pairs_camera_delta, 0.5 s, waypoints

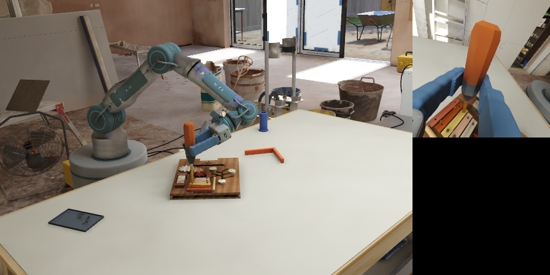R -64 34 1540, -84 48 -24, -41 -29 86, 33. Base. Camera 713, -5 -94 -34

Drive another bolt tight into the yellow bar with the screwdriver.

position x=+1 y=+3 z=+1 rotation rx=-0.2 ry=+0.0 rz=-0.1 grip=-14 | base forward=+0 left=+0 turn_left=+0.0
